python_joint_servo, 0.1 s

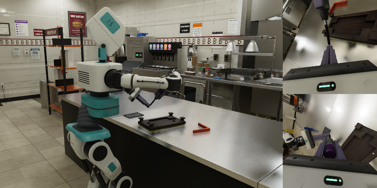R joints 85 49 -83 96 -60 62 24, 490 -74 210, 0 71 -71, 27 -68 -68, 33. L joints 67 47 -87 125 -148 50 19, 486 36 110, 57 -50 -65, -82 -40 -41, 2. Torso joints 324. Base. Camera -668 -1424 588, 58 79 -20, 80 -60 0
right.servo_j([1.490, 0.852, -1.446, 1.673, -1.041, 1.084, 0.416])
right.gripper.move(0.033)
left.servo_j([1.162, 0.823, -1.524, 2.181, -2.580, 0.874, 0.326])
left.gripper.move(0.002)
torso.move(0.324)
base.move(0.000, 0.000, 0.000)

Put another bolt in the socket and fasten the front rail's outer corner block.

right.servo_j([1.495, 0.852, -1.456, 1.673, -1.033, 1.077, 0.511])
right.gripper.move(0.000)
left.servo_j([1.162, 0.822, -1.523, 2.182, -2.581, 0.874, 0.327])
left.gripper.move(0.000)
